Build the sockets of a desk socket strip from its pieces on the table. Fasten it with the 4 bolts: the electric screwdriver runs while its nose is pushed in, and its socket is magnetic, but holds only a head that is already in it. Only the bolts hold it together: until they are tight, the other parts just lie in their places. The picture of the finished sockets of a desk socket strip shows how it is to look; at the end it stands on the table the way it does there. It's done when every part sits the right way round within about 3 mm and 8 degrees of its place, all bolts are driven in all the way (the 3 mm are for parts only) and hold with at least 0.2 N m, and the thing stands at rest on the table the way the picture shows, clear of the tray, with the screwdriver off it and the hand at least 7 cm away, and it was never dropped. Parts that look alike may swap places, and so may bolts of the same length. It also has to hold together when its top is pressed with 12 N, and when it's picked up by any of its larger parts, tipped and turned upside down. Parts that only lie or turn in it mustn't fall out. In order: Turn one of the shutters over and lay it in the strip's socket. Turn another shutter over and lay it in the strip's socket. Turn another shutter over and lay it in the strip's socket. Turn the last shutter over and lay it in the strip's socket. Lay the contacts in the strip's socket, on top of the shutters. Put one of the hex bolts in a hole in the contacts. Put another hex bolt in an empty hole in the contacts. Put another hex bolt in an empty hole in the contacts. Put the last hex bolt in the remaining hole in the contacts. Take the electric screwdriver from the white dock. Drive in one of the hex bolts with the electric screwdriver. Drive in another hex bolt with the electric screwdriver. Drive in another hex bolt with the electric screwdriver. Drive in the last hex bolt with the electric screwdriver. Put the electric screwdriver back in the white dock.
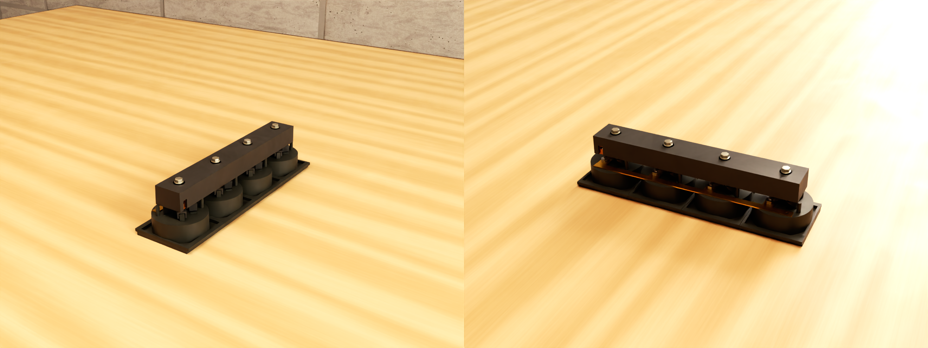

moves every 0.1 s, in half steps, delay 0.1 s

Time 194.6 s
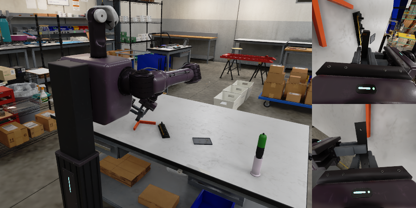C521 R478652590449586507584552485022e544565521 L482652596585550486550414492017e357578601

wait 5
L501498499500500500515
hold
hold
L500500497
hold
hold
L500498497
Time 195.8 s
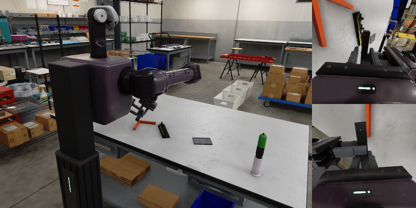C521 R478652590449585507584552486022e544565521 L482652596585550486550413492032e357578601

R507500496 L497496497
R514502495 L492492500
R528506498500496500500 L482488501
R544510503501492499500 L472482502
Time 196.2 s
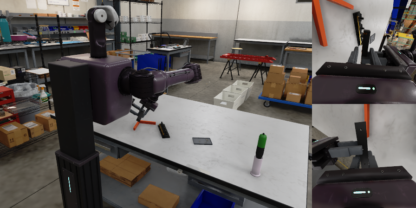C521 R481653590448585506584552487022e545565520 L480650596585550486550414493032e355577600

R563510512502486496500 L463476504
R583510522500480494500 L456472505
R590518526500476494500 L457472507
R585528527502474496500 L462476506
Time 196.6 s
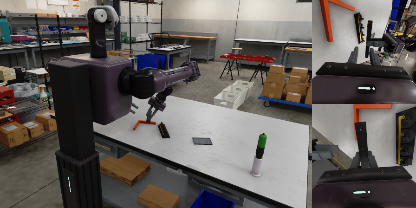C521 R498657595451587500587549499022e541563525 L471645598585550486550414493032e346573594

R571532524502478496500 L472480502
R554534518502484496500 L482486498
R534530507502490496500 L490492495500500500500
R516522499
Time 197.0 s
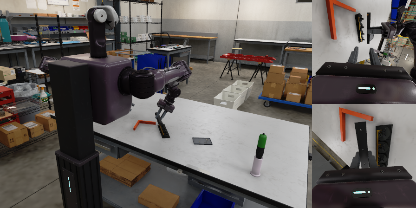C521 R510663599453588494587547511022e533565532 L466642599585550486550413493032e342572590

R506512497
R502504496500500500500
hold
R499498496
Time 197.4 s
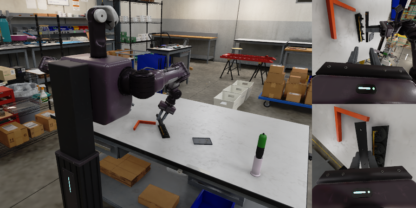C521 R511666600454588494588547512022e531567533 L466642599585550486550413493032e341571590

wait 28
R503500494
R510502491
R520508487
R531512480499498501500
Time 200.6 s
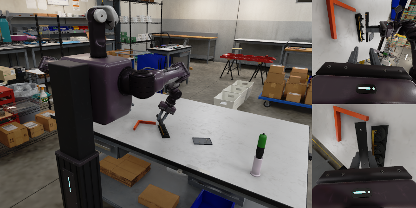C521 R512666599454588494588547511022e532567532 L466642599585550486550413493032e341571590

R533516477
R529516481499500499500
R520514484499500499500
R509508489
